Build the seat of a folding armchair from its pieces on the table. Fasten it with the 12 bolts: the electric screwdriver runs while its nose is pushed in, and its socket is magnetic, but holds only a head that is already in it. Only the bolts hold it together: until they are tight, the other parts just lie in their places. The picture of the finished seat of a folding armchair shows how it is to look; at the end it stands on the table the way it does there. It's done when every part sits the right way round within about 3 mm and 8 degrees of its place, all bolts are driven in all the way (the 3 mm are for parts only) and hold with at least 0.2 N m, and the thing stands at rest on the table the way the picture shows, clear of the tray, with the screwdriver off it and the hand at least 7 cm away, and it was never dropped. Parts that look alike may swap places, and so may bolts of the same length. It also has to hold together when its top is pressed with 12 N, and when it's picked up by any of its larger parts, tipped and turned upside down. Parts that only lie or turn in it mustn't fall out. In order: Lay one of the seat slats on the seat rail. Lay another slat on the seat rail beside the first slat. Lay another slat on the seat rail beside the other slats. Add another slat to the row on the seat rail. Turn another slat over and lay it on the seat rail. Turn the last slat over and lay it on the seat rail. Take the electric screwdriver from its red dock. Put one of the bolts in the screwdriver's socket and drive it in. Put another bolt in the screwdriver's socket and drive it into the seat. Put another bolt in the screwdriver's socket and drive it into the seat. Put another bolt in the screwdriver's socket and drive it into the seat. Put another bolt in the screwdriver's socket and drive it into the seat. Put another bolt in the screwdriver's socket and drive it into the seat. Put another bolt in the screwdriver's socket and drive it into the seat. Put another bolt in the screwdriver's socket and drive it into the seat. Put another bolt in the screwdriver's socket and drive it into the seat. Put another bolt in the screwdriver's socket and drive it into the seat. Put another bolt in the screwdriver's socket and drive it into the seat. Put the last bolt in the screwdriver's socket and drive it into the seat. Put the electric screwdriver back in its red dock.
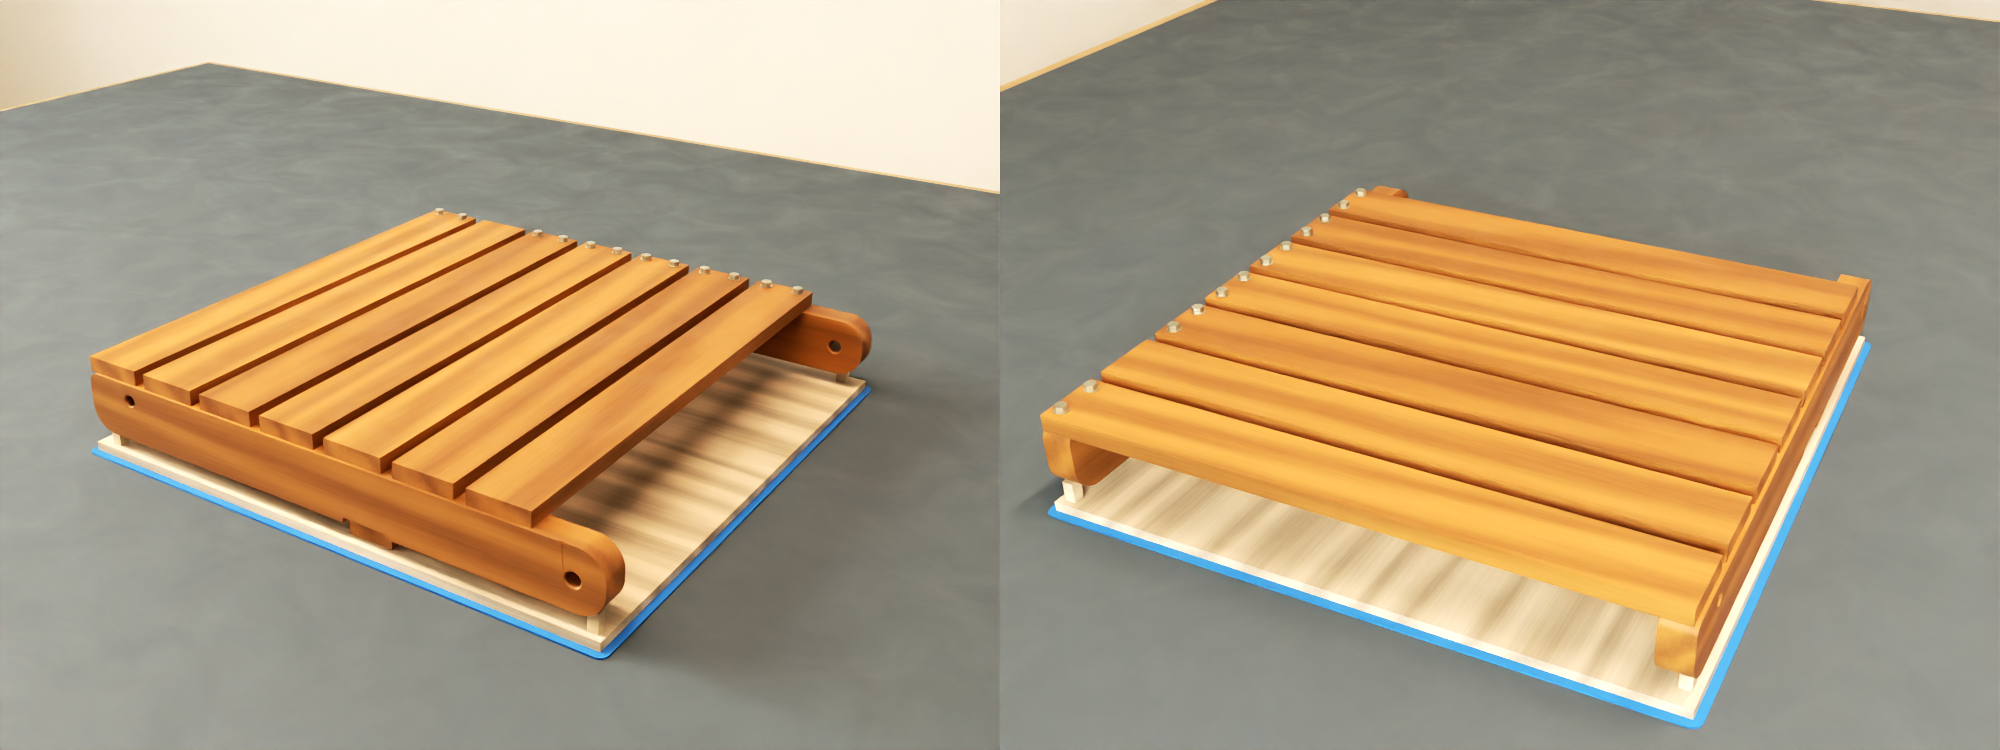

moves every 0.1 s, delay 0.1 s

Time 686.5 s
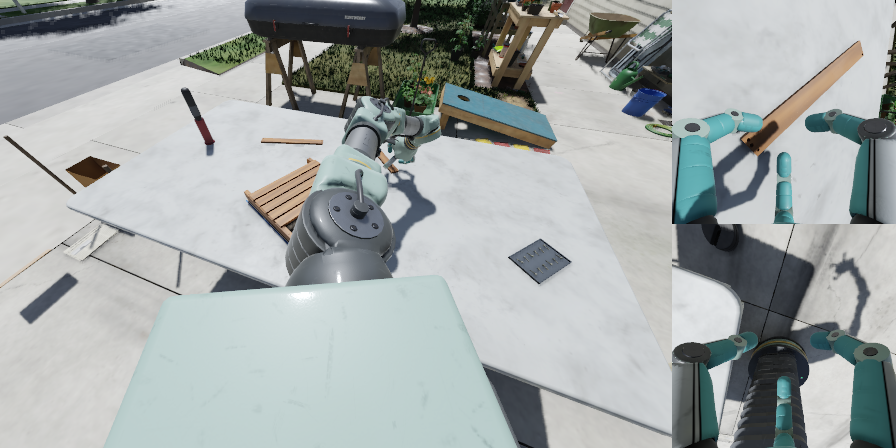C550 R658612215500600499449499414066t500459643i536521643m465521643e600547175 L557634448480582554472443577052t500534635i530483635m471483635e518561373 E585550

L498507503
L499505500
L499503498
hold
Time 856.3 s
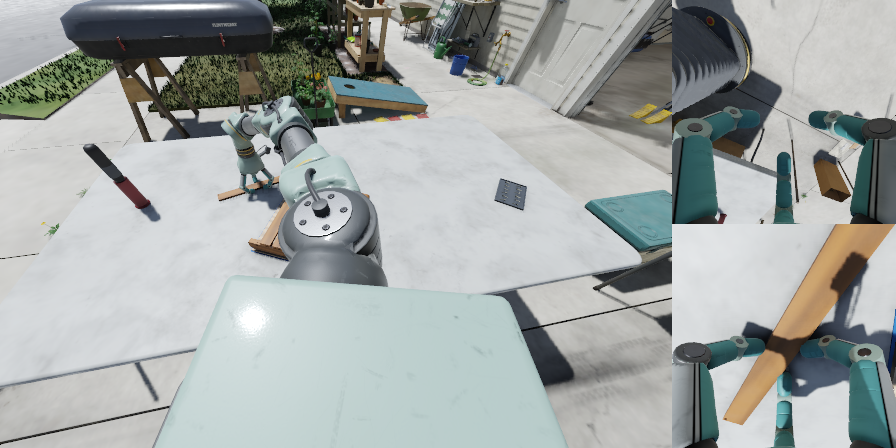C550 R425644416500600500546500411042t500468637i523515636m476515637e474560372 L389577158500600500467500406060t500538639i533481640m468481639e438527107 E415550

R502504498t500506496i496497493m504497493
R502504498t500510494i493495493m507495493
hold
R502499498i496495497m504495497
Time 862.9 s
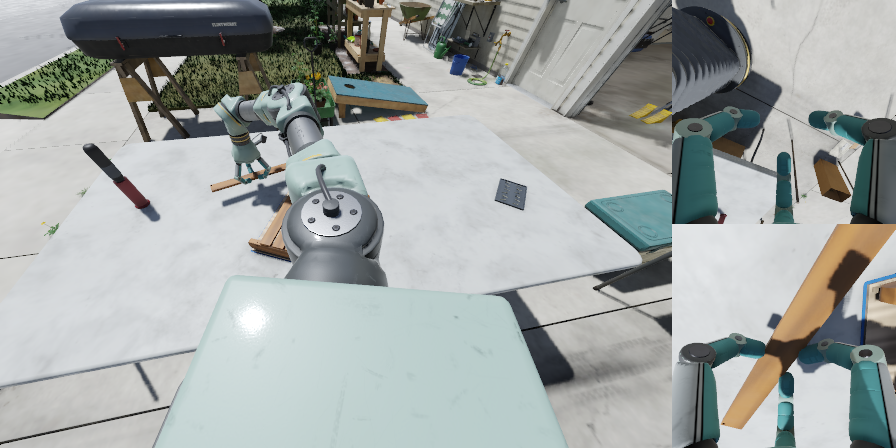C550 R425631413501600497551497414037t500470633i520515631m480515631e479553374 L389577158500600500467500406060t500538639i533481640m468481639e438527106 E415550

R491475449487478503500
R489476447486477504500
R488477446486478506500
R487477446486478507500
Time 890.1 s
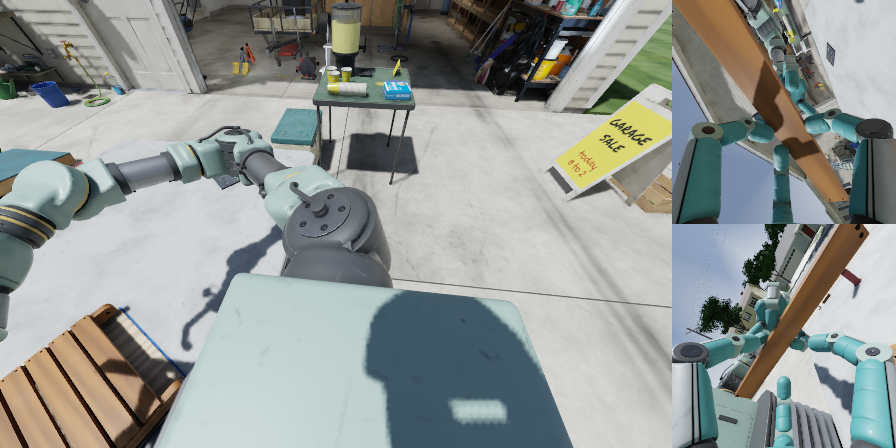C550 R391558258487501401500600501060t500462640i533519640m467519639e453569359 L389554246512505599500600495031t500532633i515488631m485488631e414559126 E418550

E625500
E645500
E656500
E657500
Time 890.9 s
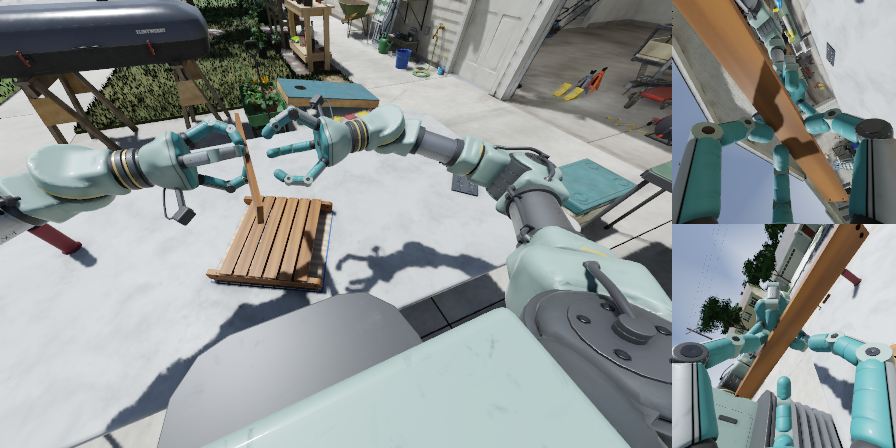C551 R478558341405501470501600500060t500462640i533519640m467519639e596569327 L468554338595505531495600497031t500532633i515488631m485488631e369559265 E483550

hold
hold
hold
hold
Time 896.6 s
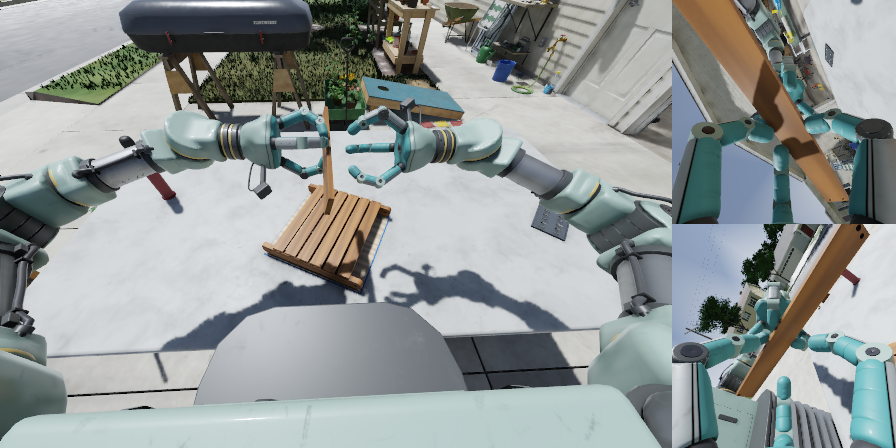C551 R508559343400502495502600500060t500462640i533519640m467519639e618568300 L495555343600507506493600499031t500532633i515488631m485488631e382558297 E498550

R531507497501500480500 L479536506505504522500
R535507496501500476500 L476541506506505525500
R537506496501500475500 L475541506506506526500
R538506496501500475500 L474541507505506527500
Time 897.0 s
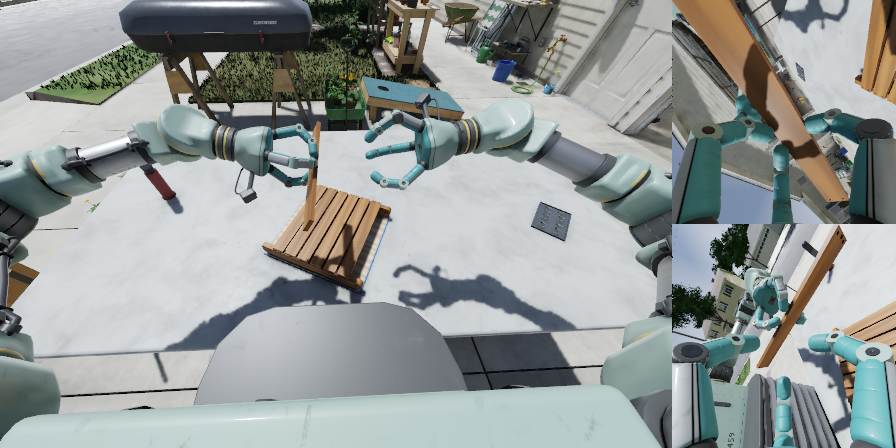C551 R517562343402521495521598501060t500462640i533519640m467519639e624557295 L489566345596527503473596504031t500532633i515488631m485488631e380551296 E498550

R539506496501500474500 L474542508505507527500
R539506496501500474500 L473543508505508527500
R539507496501500474500 L472543507504509526500
R538508496501499474500 L472542507504509526500
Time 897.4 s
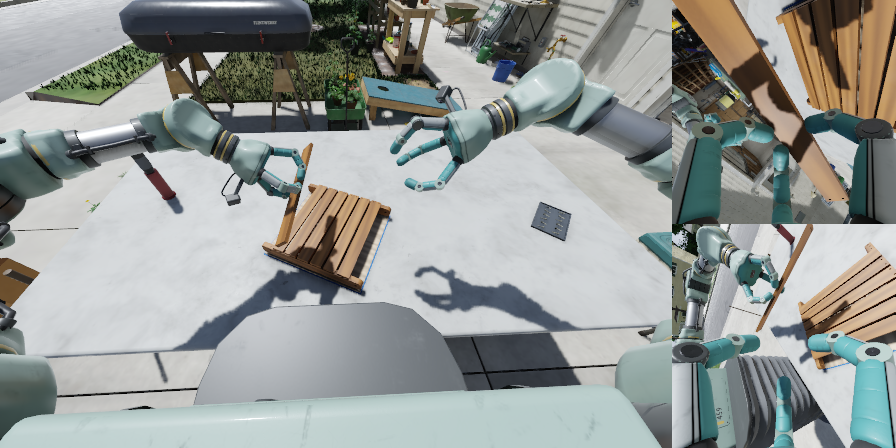C551 R534566342417555496555583502060t500462640i533519640m467519639e628546291 L478585348579561497440578516031t500532633i515488630m486488631e383543298 E498550

R538509496501499474500e499475497 L472542506503509526500
R537510497501500474500 L472542505503509527500
R537510497502500474500 L473543505503510527500
R536510497502500474500 L474544505502510526500
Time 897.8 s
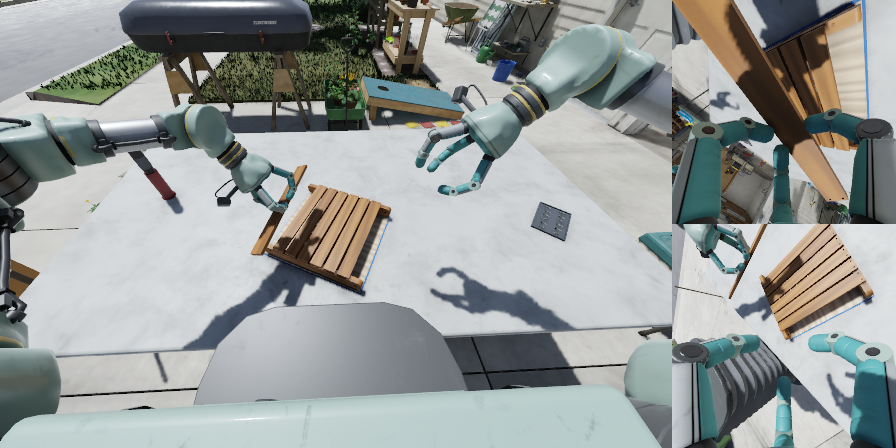C551 R550570341440580497580560503060t500462640i533519640m467519639e629537288 L466603351553584492420553527031t500532633i515488630m486488631e390538303 E498550

R536509496501499474500 L479543504501509522500
R536508496501500474500 L486537502501506514500
R534508496501500475500 L493529500
R532508497501500476500 L497519498
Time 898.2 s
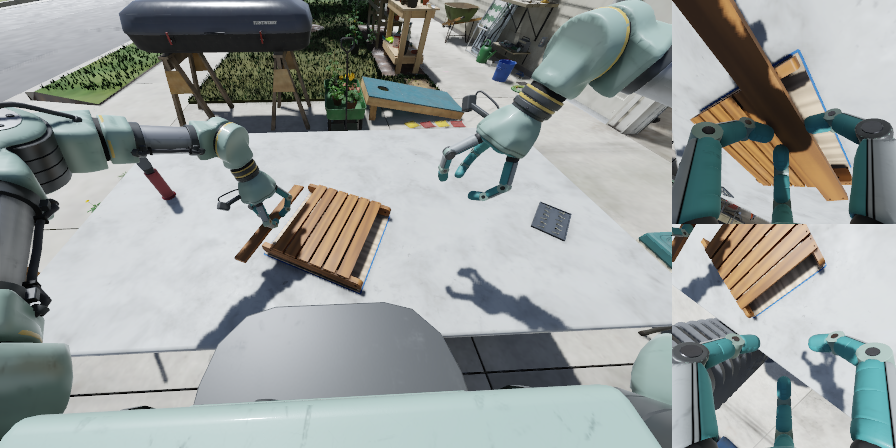C551 R565574340469595499595531504060t500462640i533519640m467519639e627530287 L458620353526596489412529538031t500532633i515488630m486488631e398538309 E498550

R527507497501500478500 L500510498
R520504498501500484500 L500504498
R513502498500500490500
R506501498500500495500
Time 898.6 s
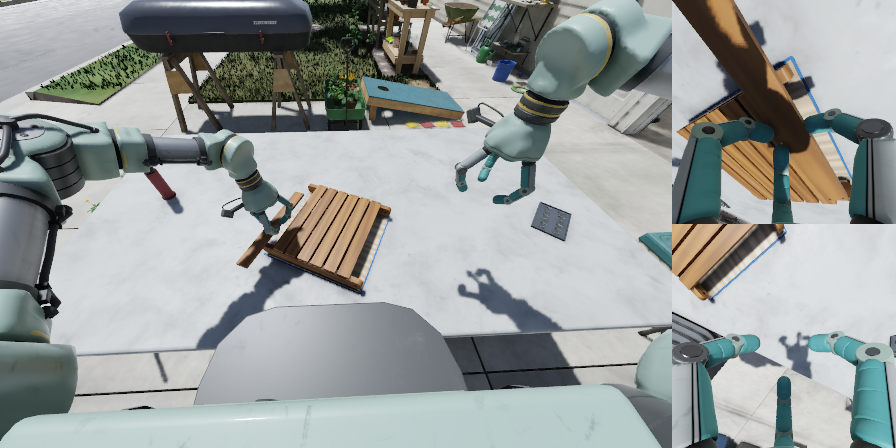C551 R577577339496600500600504504060t500462640i533519640m467519639e626526287 L457625352525596489412527539031t500532633i515488630m486488631e399541310 E498550

hold
hold
R499498499
hold
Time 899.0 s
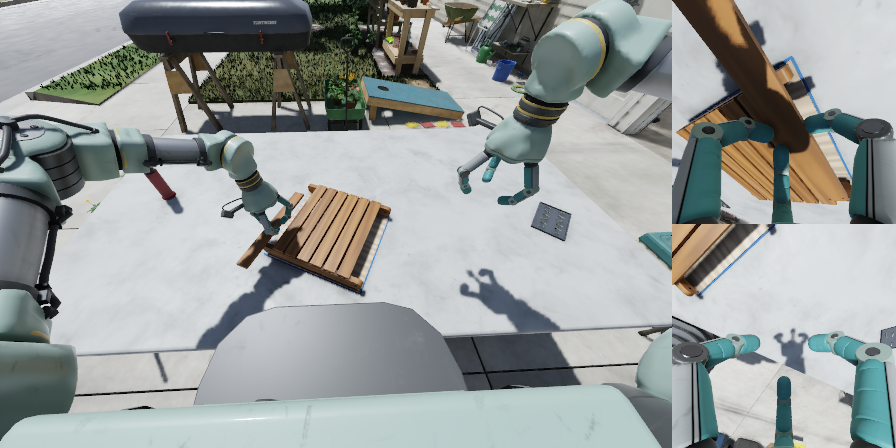C551 R579578339501600500600499504060t500462640i533519640m467519639e626525288 L457625352525596489412527538031t500532633i515488630m486488631e399541310 E498550

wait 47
L500499499
L501499502
L503499506
L507500514501500501500
L511503523
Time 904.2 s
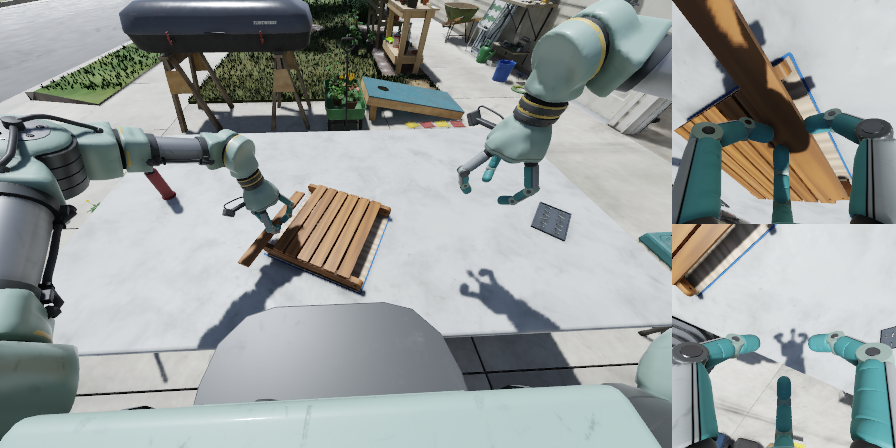C551 R579578339501600500600499504060t500462640i533519640m467519639e626525288 L458626354525596489412527538031t500532633i515488630m486488631e400542311 E498550

L515505530501500502500
L515504533501500502500
L515503533
L514503530502500501500
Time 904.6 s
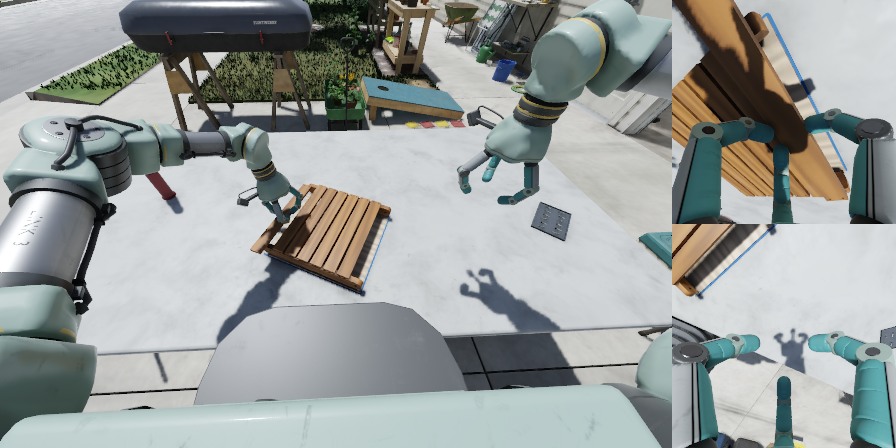C551 R579578339501600500600499504060t500462640i533519640m467519639e626525287 L463627366523597490411525539031t500532633i515488630m486488631e411545316 E498550

L510504520
L505504509501500501500
L501504501
L500503499
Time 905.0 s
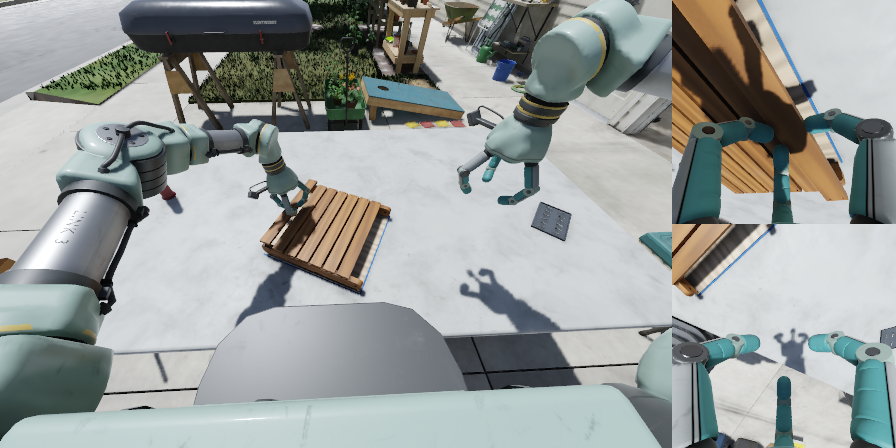C551 R579578339501600500600499504060t500462640i533519640m467519639e626525287 L467630373522597491411524539031t500532633i515488630m486488631e421549320 E498550

hold
hold
hold
hold
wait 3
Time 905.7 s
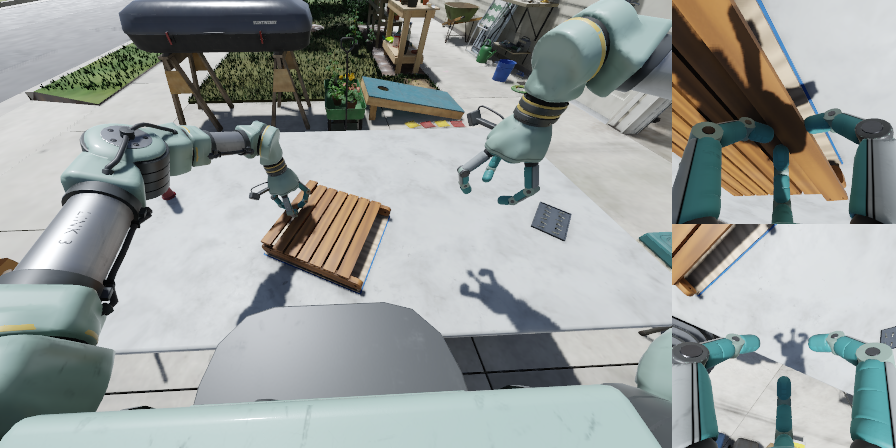C551 R579578339501600500600499504060t500462640i533519640m467519639e626525287 L467630373521597491411523539031t500532633i515488630m486488631e422549320 E498550

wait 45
L499499498
L498500498
L498502499500500499500
L498502498
L499502498
L499501498
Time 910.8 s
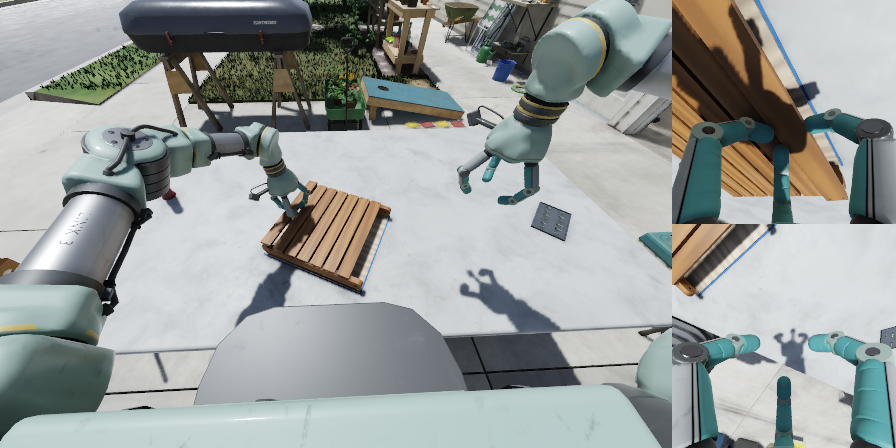C551 R579578339501600500600499504060t500462640i533519640m467519639e626525287 L467631373522597491411524539031t500532633i515488630m486488631e421550320 E498550

L499501498
L499500499
L499500499
L499500499
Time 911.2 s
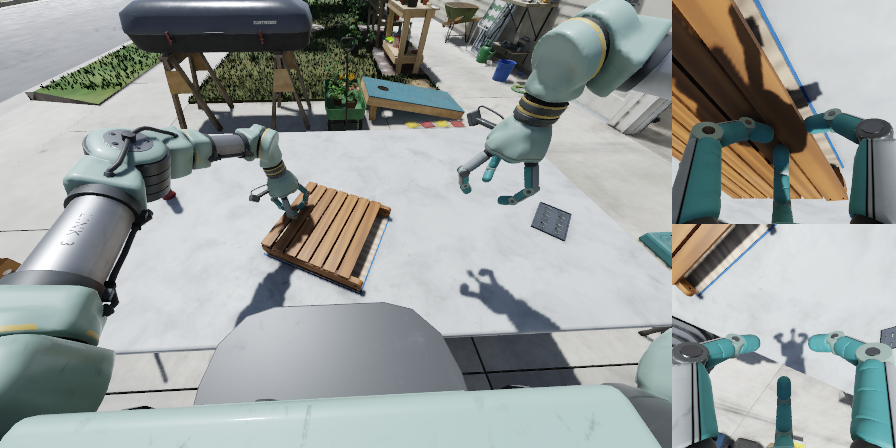C551 R579578339501600500600499504060t500462640i533519640m467519639e626525287 L467632373522597491411524539031t500532633i515488630m486488631e421551320 E498550

L499500498
L499500498
L499501498
hold
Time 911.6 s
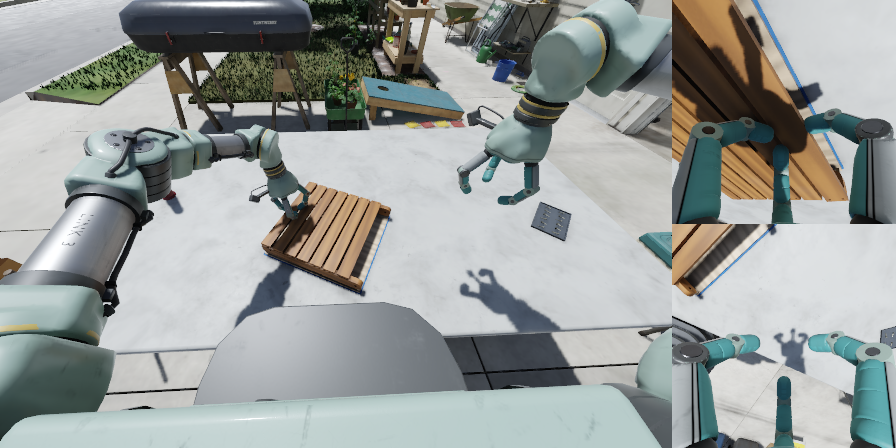C551 R579578339501600500600499504060t500462640i533519640m467519639e626525288 L467633373522597491411524539031t500532633i515488631m486488631e421551320 E498550

L499502498m501505498
L499499498
hold
hold
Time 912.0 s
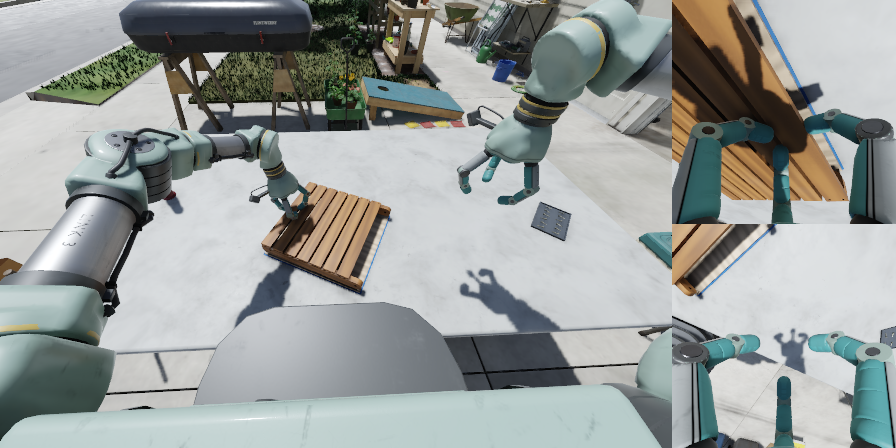C551 R579578339501600500600499504060t500462640i533519640m467519639e626525288 L467633373522597491411524539031t500532633i515487631m486488631e421551320 E498550

hold
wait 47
Lm501504498
Lt500497500i503502501m497502501
Lt500500501i510498503m490497503
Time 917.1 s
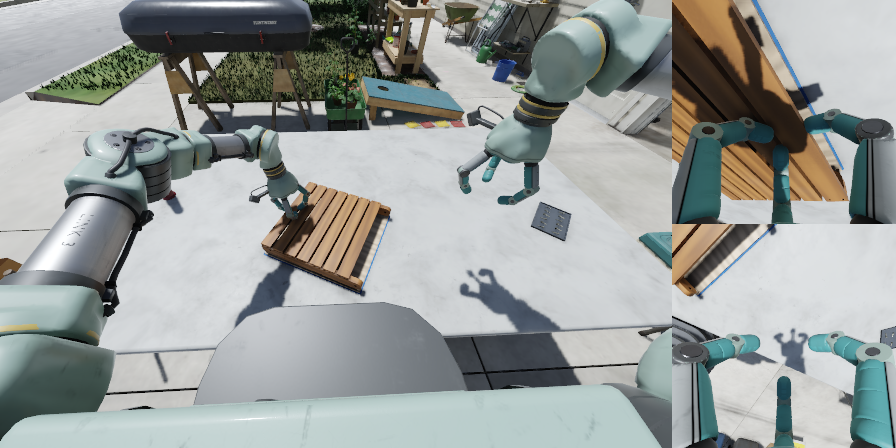C551 R579578339501600500600499504060t500462640i533519640m467519639e626525288 L467633373522597491411524539031t500532633i515487631m486487631e421551320 E498550

Lt500502503i514495505m486495505
Lt500502502i514495504m485495504
L500500498i513496504m487496504
Li511496504m489496504
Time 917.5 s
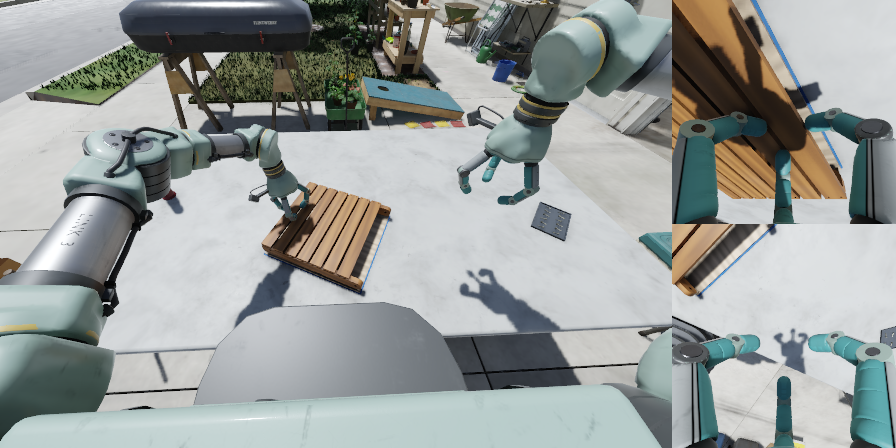C551 R579578339501600500600499504060t500462640i533519640m467519639e626525288 L466632374522597491411524539046t500534635i525484633m475484633e421551320 E498550

Li510497503m491496503
Li508497503m492497503
Li507497503m493497503
hold
Li505497503
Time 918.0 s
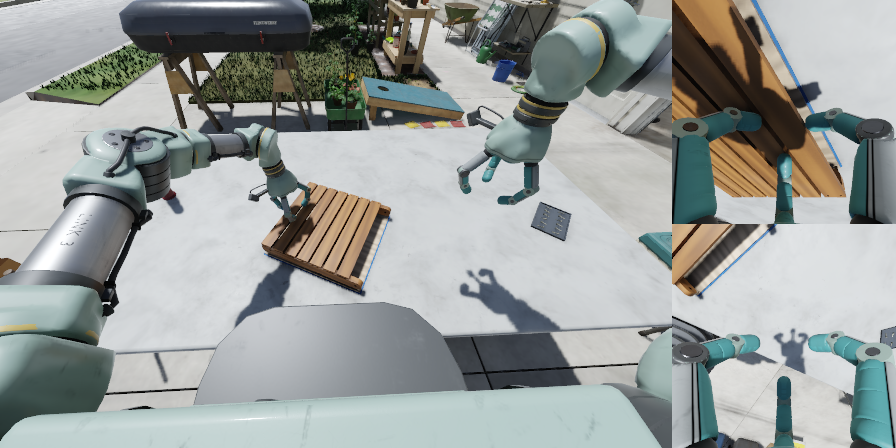C551 R579578339501600500600499504060t500462640i533519640m467519639e626525288 L466632374523597491411524539054t500534635i531483634m469483635e421551320 E498550

L500502497i505497503m496498503
Li504497504
hold
L501503497m497498502
Li503497503m498498502
hold
Li502497502m499499501
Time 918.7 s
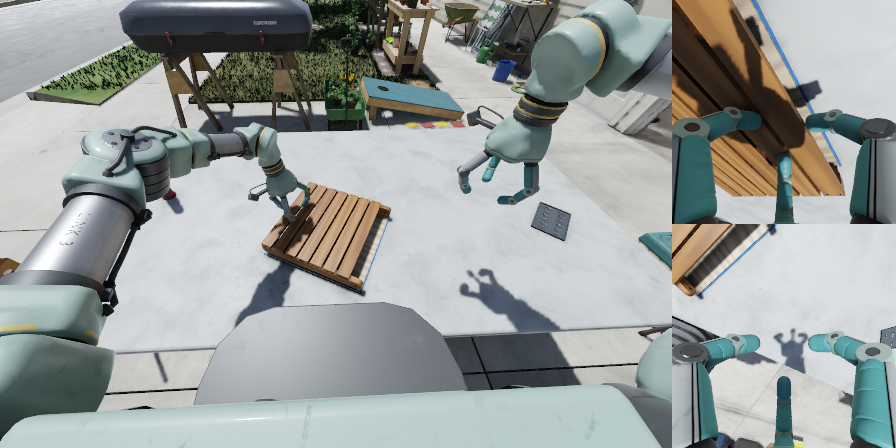C550 R579578339501600500600499504060t500462640i533519640m467519639e626525288 L466631374523597491411524539056t500534635i532483636m468482637e421551320 E498550

Lm500499501
hold
Li501497501
Lm501499500
Li500498501
Lm502499500
Li499498501
Lm503500500
Li499498501
Li498498501
Lm502500500
hold
Li498498501
hold
Li497497501
hold
Lm501500500
hold
Li498498502
hold
Li499499502m500501501
hold
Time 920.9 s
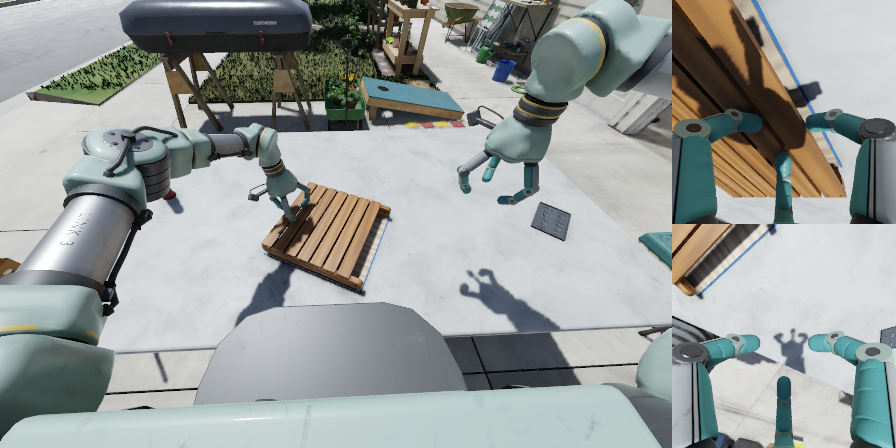C550 R579578339501600500600499504060t500462640i533519640m467519639e626525288 L466632374522597491411524539052t500534635i529483636m471483635e421551320 E498550

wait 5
Li500498501m499500500
hold
hold
Lm498500501
hold
L500502498t500501501i501498503m497499502
L500501499
L499499499i502497504m496499503
L499497498i503498504m496499503
L499495498i503498503
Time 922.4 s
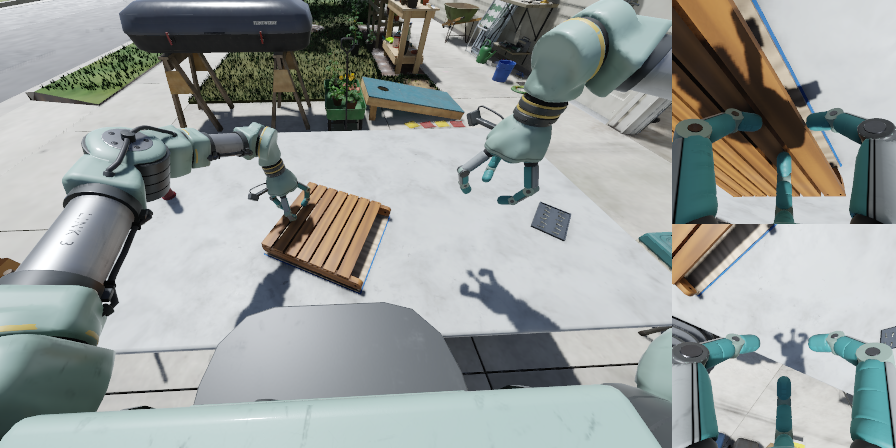C551 R579578339501600500600499504060t500462640i533519640m467519639e626525288 L466631374522597491411524539055t500535636i530482637m469482637e421551320 E498550

L500493497
L500490498t500501501m501500500
L500484498i500501499m502500499
L498482491501500501500t500501501i500501499m501499500
